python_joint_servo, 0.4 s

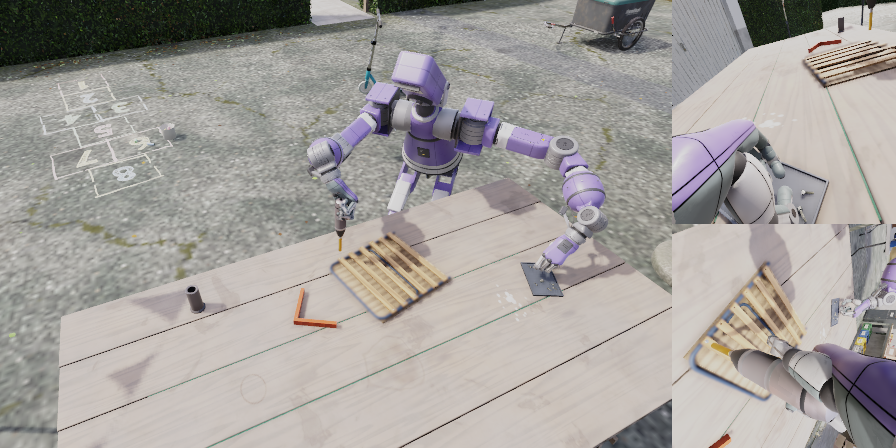R joints 115 12 -33 50 69 -89 -122, 735 -78 220, 75 16 -64, -51 76 -41, 0, tips 70 93 79, 21 40 87, 5 39 75, -13 43 48. L joints 118 88 -100 68 -42 61 129, 449 527 31, -11 -29 -95, -94 34 0, 4, tips 18 -33 107, 18 -61 108, 7 -43 74, -10 -40 66. Torso joints 290. Base. Camera 1641 343 1063, -69 -33 -64, -42 91 -1
right.servo_j([2.010, 0.213, -0.572, 0.877, 1.198, -1.562, -2.125])
right.gripper.move(0.000)
right.move_thumb(0.070, 0.093, 0.079)
right.move_index(0.021, 0.040, 0.087)
right.move_middle(0.005, 0.039, 0.075)
right.move_ring(-0.013, 0.043, 0.048)
left.servo_j([2.058, 1.542, -1.738, 1.185, -0.741, 1.064, 2.248])
left.gripper.move(0.004)
left.move_thumb(0.018, -0.033, 0.107)
left.move_index(0.018, -0.061, 0.108)
left.move_middle(0.007, -0.043, 0.074)
left.move_ring(-0.010, -0.040, 0.066)
torso.move(0.290)
base.move(0.000, 0.000, 0.000)

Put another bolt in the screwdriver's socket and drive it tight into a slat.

right.servo_j([2.014, 0.211, -0.574, 0.873, 1.198, -1.567, -2.122])
right.move_thumb(0.065, 0.095, 0.081)
right.move_index(0.021, 0.038, 0.080)
right.move_middle(0.005, 0.041, 0.069)
right.move_ring(-0.013, 0.045, 0.046)
left.servo_j([2.044, 1.544, -1.744, 1.204, -0.728, 1.062, 2.213])
left.move_thumb(0.018, -0.033, 0.106)
left.move_middle(0.007, -0.043, 0.073)
